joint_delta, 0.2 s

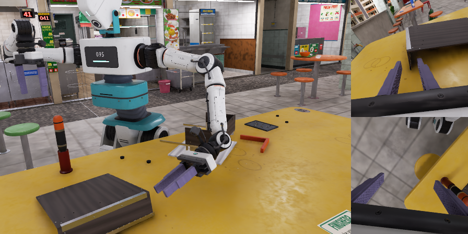R joints 96 32 -71 103 -80 110 -107, 422 -128 280, 0 0 -100, 0 100 0, 128. L joints 80 77 -139 64 56 51 -156, 524 564 61, 89 -33 -31, -40 -89 -22, 40. Torso joints 334. Base. Camera 1127 972 500, -82 -49 -29, -50 87 -4

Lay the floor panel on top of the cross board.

L492494503493507507502484 B500500500
